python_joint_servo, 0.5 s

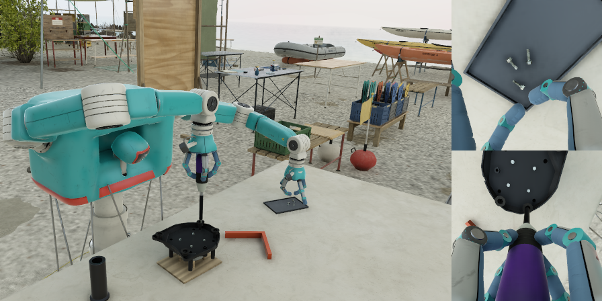R joints 111 21 -80 90 -72 83 127, 374 57 249, 2 1 -100, -80 60 -1, 28, tips 0 -22 120, 20 0 119, 0 19 119, -21 0 120. L joints 28 76 -34 82 -99 79 -115, 421 561 29, 0 -1 -100, -55 -84 1, 11, tips 0 12 111, 96 0 109, 0 -12 111, -96 0 108. Torso joints 405. Base. Camera 1049 -732 675, -57 76 -32, 79 61 5
right.servo_j([1.939, 0.363, -1.398, 1.564, -1.256, 1.449, 2.221])
right.gripper.move(0.028)
right.move_thumb(0.000, -0.022, 0.120)
right.move_index(0.020, 0.000, 0.119)
right.move_middle(0.000, 0.019, 0.119)
right.move_ring(-0.021, 0.000, 0.120)
left.servo_j([0.484, 1.335, -0.598, 1.438, -1.733, 1.385, -2.015])
left.gripper.move(0.011)
left.move_thumb(0.000, 0.012, 0.111)
left.move_index(0.096, 0.000, 0.109)
left.move_middle(0.000, -0.012, 0.111)
left.move_ring(-0.096, 0.000, 0.108)
torso.move(0.405)
base.move(0.000, 0.000, 0.000)

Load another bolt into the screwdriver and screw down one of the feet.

right.servo_j([1.944, 0.366, -1.394, 1.563, -1.250, 1.455, 2.219])
right.gripper.move(0.013)
right.move_thumb(0.000, 0.002, 0.106)
right.move_index(-0.014, -0.001, 0.094)
right.move_middle(-0.003, -0.013, 0.096)
right.move_ring(0.014, -0.001, 0.093)
left.servo_j([0.483, 1.336, -0.598, 1.439, -1.732, 1.384, -2.015])
